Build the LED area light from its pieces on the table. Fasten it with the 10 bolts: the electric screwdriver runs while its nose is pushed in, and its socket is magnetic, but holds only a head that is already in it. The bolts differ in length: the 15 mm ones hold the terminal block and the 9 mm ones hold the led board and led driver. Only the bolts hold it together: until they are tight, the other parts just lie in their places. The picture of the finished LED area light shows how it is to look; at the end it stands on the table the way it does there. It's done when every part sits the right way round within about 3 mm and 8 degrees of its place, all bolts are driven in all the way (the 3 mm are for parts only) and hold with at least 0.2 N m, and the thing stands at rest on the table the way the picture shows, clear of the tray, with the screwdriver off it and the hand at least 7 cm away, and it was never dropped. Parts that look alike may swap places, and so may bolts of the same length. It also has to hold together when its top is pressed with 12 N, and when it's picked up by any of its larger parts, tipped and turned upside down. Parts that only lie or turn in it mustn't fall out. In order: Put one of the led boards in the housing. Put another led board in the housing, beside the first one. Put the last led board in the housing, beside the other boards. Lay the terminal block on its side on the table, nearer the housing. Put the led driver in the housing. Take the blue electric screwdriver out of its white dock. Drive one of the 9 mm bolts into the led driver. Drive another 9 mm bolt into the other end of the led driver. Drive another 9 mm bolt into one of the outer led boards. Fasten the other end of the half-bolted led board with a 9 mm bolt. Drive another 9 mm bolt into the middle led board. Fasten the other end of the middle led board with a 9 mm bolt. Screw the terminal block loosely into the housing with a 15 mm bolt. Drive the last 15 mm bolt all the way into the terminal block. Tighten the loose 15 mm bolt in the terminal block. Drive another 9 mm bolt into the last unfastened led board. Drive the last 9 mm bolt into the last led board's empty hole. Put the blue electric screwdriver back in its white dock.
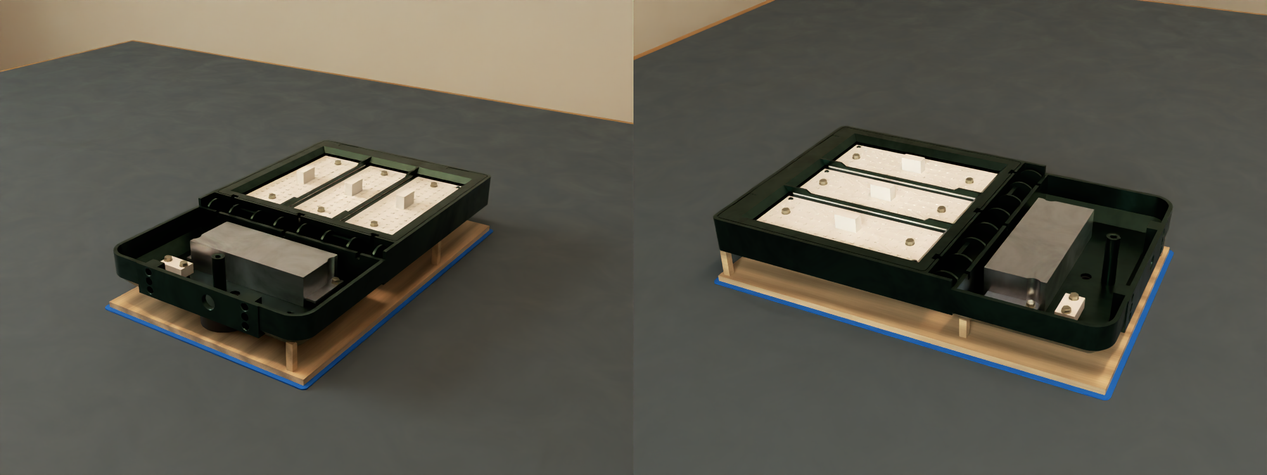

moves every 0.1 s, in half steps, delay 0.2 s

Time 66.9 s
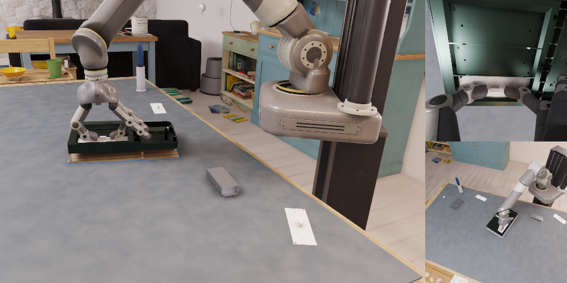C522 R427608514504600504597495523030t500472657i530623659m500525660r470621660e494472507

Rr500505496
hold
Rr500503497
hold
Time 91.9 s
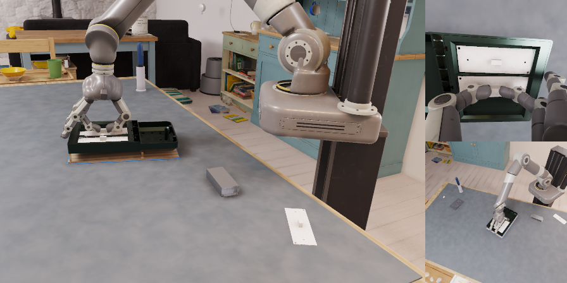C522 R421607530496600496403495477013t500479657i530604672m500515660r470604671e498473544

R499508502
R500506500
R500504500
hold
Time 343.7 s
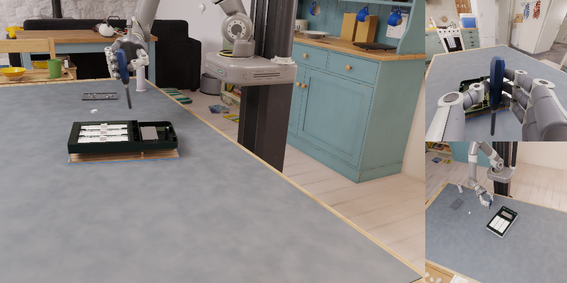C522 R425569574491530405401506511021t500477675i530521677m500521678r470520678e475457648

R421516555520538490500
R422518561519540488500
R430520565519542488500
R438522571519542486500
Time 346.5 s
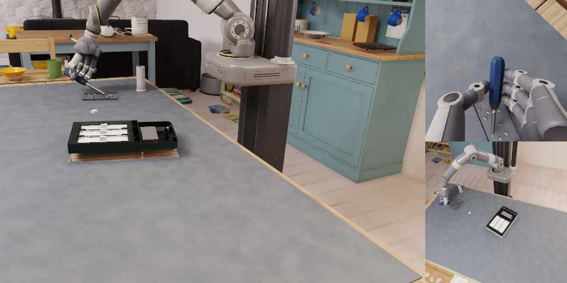C522 R357603679459591492525520595021t500477675i530521677m500521678r470520678e448480642

R501508498
hold
R502498499
hold
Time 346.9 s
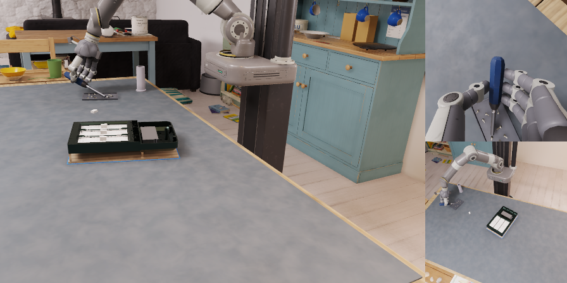C522 R357605679459591492525520595021t500477675i530521677m500521678r470520678e448481643

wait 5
Rt500517494
hold
hold
Ri500490496
hold
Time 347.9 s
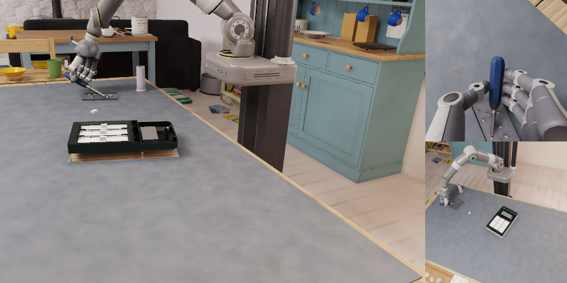C522 R357605679459591492525520595022t500476675i530521677m500521678r470520678e448481643

Rt500518493
Ri500491497
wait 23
R502498499
R505500496
R509500495502498499500
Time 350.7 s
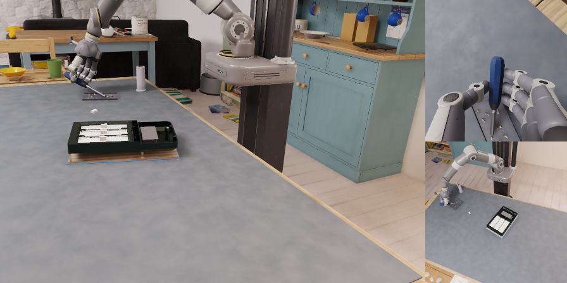C522 R357605679459591492525520595022t500476675i530521677m500521677r470520678e448481643

R515500493
R517500495
R520498496
R522498497
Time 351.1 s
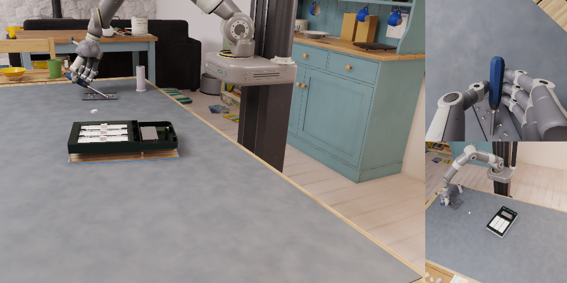C522 R360605678459591492524519595022t500476675i530521677m500521677r470520678e449479642

R520498496r500489496
R518498497
R520500496
R520500498500502500500
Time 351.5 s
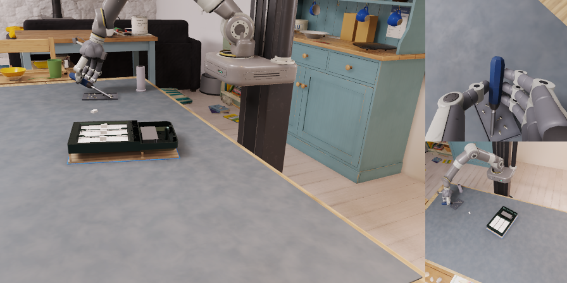C522 R364605677459591492524519595022t500476675i530521677m500521677r470520678e452476642

R518498505501508502500
R516498512500514500500
R515498516500516500500
R513498515500516500500
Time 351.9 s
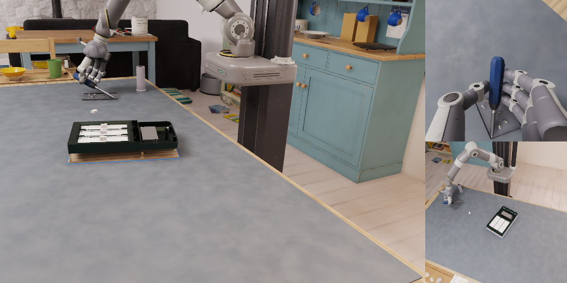C522 R368605678458591494528519594022t500476675i530521677m500521677r470520678e454474642

R511498507
R508500500500502500500
hold
hold
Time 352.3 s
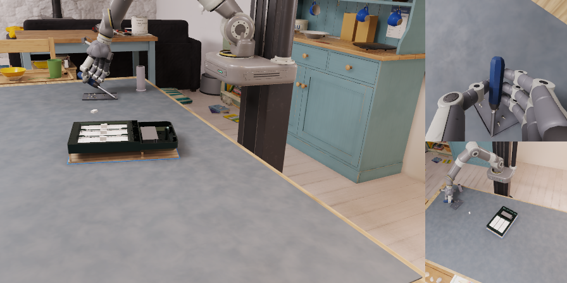C522 R370605680458591498536519591022t500476675i530521677m500521677r470520678e454473641

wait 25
R499500498
R498498501
R494496502
R491496505
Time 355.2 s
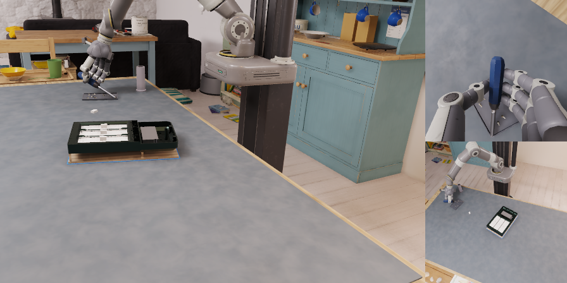C522 R370605680458591498537519591022t500476675i530521677m500521677r470520678e454474641

R489496505
R490496507
hold
hold
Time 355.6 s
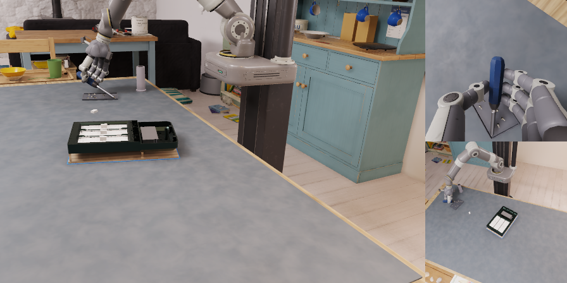C522 R368605681458591498537519591022t500476675i530521677m500521677r470520678e453475641

hold
hold
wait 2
R500498500
hold
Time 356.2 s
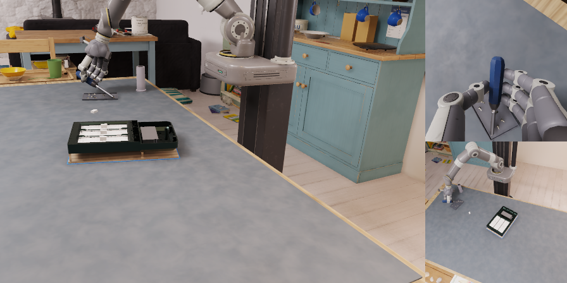C522 R368605682458591498537519591022t500476675i530521677m500521677r470520678e453475641

hold
hold
hold
hold
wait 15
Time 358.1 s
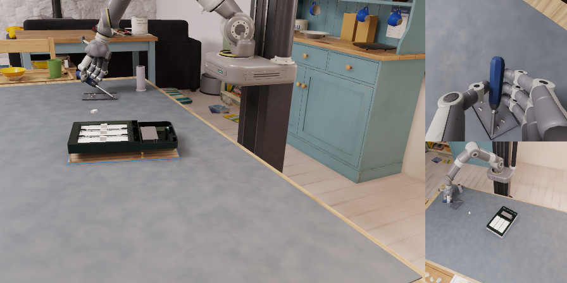C522 R368605682458591498537519591022t500476675i530521677m500521677r470520678e453475641

hold
hold
hold
hold
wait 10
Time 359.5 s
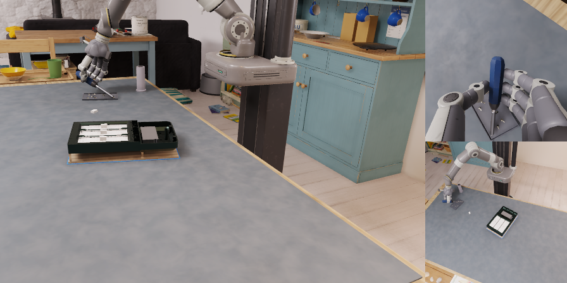C522 R368605682458591498537519591022t500476675i530521677m500521677r470520678e453475641

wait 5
Rt500519492
hold
hold
Rr500490497
hold
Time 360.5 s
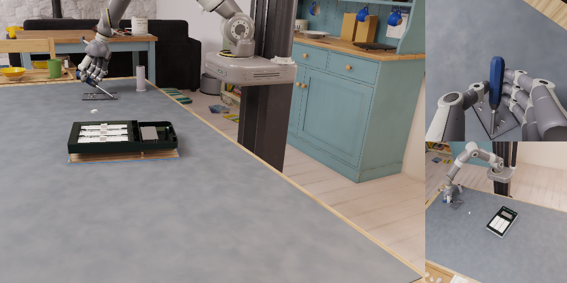C522 R368605682458591498537519591021t500476675i530521677m500521678r470520678e453475641

hold
Rt500518493r500489496
hold
hold
hold
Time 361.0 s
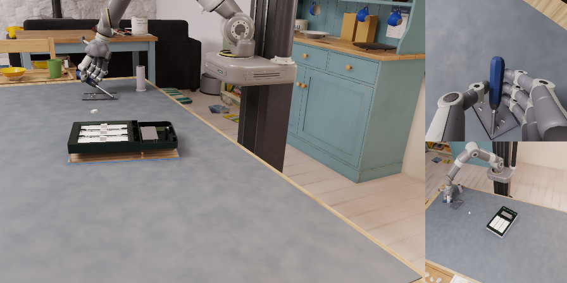C522 R368605682458591498537519591021t500476675i530521677m500521678r470521678e453475641

hold
hold
hold
hold
hold
Ri500491497
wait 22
Rr500488496
hold
hold
hold
hold
hold
hold
hold
hold
hold
hold
hold
hold
hold
hold
hold
hold
hold
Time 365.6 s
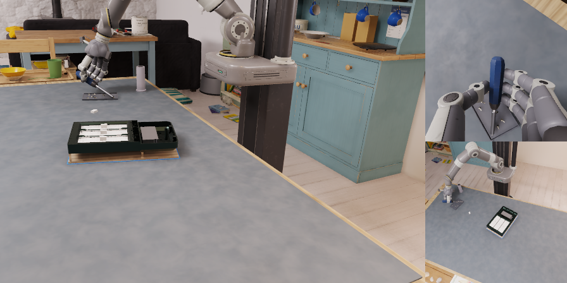C522 R368605682458591498537519591021t500476675i530521677m500521678r470520678e453475641

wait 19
Ri500492497
hold
hold
hold
hold
hold
hold
hold
hold
hold
hold
hold
Rr500488495
